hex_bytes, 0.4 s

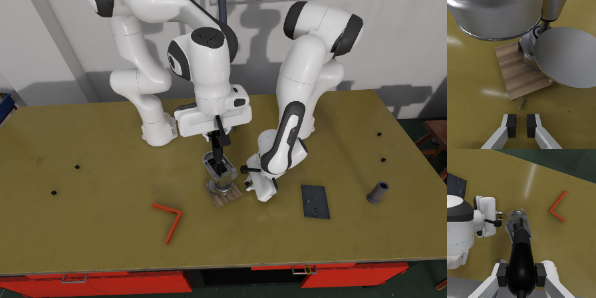R -42 488 496, 0 100 -1, -96 -1 -28, 33. L 66 848 560, -69 71 -12, -18 0 98, 13. Camera 884, -3 74 67, 100 4 0

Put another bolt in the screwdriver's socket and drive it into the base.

80380D836800800800B767FE7FC801800800800D76
